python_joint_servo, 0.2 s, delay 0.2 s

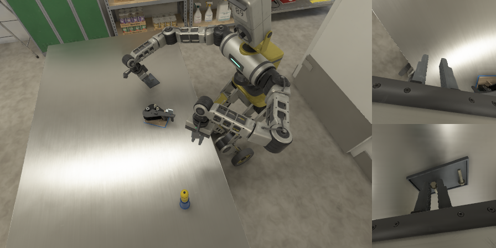R joints 80 44 -88 57 -89 106 -169, 470 -371 788, -42 -2 -91, 5 -100 0, 14. L joints 99 49 -86 105 -92 98 -92, 462 231 932, 15 10 -98, 56 -83 0, 23. Torso joints 304. Base. Camera 715 603 1743, -26 -49 -83, -88 48 0
right.servo_j([1.396, 0.765, -1.536, 1.000, -1.552, 1.857, -2.948])
right.gripper.move(0.014)
left.servo_j([1.725, 0.863, -1.504, 1.826, -1.607, 1.719, -1.600])
left.gripper.move(0.023)
torso.move(0.304)
base.move(0.000, 0.000, 0.000)

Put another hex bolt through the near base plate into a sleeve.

right.servo_j([1.473, 0.905, -1.454, 1.439, -1.593, 1.733, -2.788])
right.gripper.move(0.000)
